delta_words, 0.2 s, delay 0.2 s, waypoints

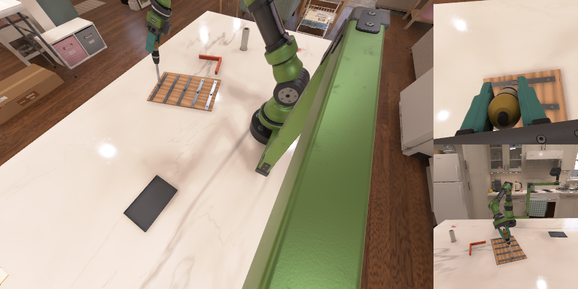R -266 351 664, -51 84 -16, 15 27 95, 33. Camera 530, 0 87 50, 100 0 0

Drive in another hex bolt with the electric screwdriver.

R left 20 near 80 tipaway 11 ccw 5 tipright 5 close 10
